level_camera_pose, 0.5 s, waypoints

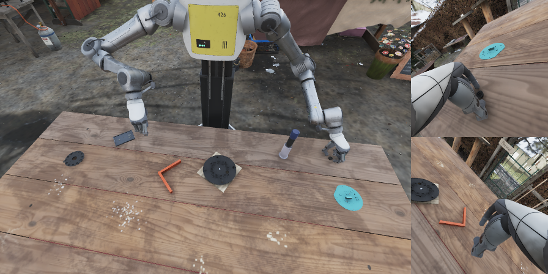R -286 644 568, 0 100 0, 19 0 -98, 18, tips 16 27 122, 17 75 124, 7 47 80, -11 44 71. L 643 864 539, -6 99 -13, -50 9 86, 18, tips 16 -27 122, 17 -75 124, 7 -47 80, -10 -43 71. Base. Camera 870, -2 78 63, 100 2 0
R428661392500600500519500402018t500500500i500500500m500500500r500500500 L661716385494599487450509586018t500500500i500500500m500500500r500500500 B500500500

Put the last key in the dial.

R428661392500600500519500402017 L661716385494599487450508586016t500498500i500502500m500500499
